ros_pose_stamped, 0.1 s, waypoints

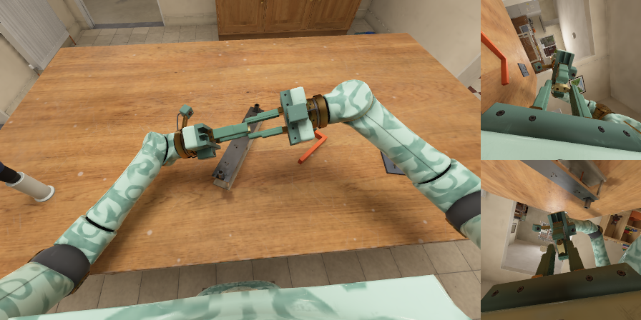R 470 -58 176, 0 97 -26, -87 -13 -48, 23. L 470 -39 172, 0 -97 25, -49 21 84, 35. Base. Camera 172 -6 515, 54 -5 -84, -8 -100 0
right_pose: {position: {x: 0.4697, y: -0.0577, z: 0.1760}, orientation: {x: -0.688, y: 0.397, z: 0.306, w: 0.525}}
right_gripper: {position: 0.0233}
left_pose: {position: {x: 0.4697, y: -0.0389, z: 0.1720}, orientation: {x: 0.594, y: -0.158, z: 0.202, w: 0.763}}
left_gripper: {position: 0.0350}
base: {forward: 0.0000, left: 0.0000, turn_left: 0.000}

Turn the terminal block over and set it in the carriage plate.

right_pose: {position: {x: 0.4696, y: -0.0578, z: 0.1760}, orientation: {x: -0.689, y: 0.403, z: 0.303, w: 0.520}}
right_gripper: {position: 0.0003}
left_pose: {position: {x: 0.4691, y: -0.0390, z: 0.1720}, orientation: {x: 0.595, y: -0.157, z: 0.199, w: 0.762}}
left_gripper: {position: 0.0002}
base: {forward: 0.0001, left: 0.0001, turn_left: 0.000}
